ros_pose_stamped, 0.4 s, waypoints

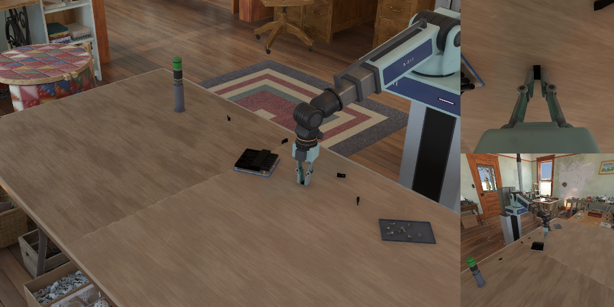R 575 -77 20, 0 0 -100, -31 95 0, 12. Base. Camera 1781 977 1040, -56 -66 -50, -76 65 -1
pose: {position: {x: 0.5749, y: -0.0768, z: 0.0203}, orientation: {x: 0.155, y: -0.988, z: 0.001, w: 0.002}}
gripper: {position: 0.0124}
base: {forward: 0.0000, left: 0.0000, turn_left: 0.000}

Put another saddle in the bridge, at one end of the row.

pose: {position: {x: 0.5769, y: -0.1205, z: 0.0607}, orientation: {x: 0.036, y: -0.999, z: 0.001, w: 0.001}}
gripper: {position: 0.0095}
